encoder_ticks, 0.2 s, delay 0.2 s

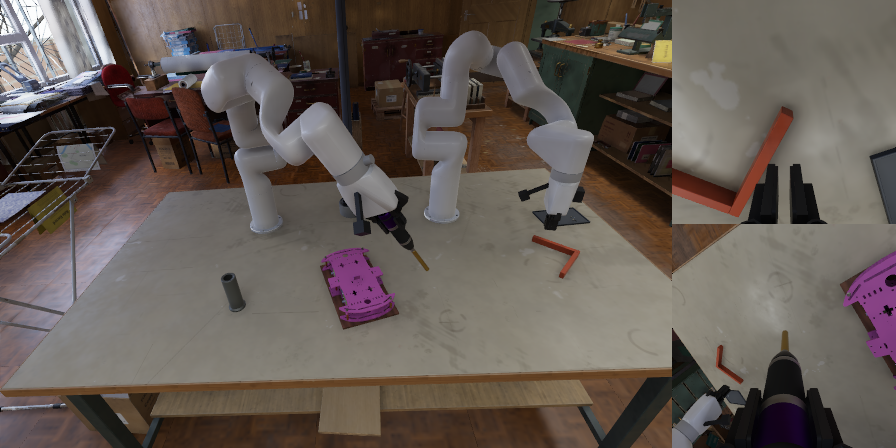R joints 18 18 19 92 25 59 44, 516 88 291, -8 51 -86, -36 -82 -45, 31. L joints 15 -26 -74 152 -38 42 -136, 258 611 81, 1 0 -100, -95 31 -1, 8. Camera 1165 10 724, -83 -6 -55, -2 100 -8
2250,2254,2263,3095,2338,2723,2550,31,2216,1757,1211,3777,1621,2524,503,8

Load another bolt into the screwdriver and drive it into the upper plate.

2249,2253,2264,3094,2339,2723,2550,0,2187,1766,1077,3740,1544,2452,387,9
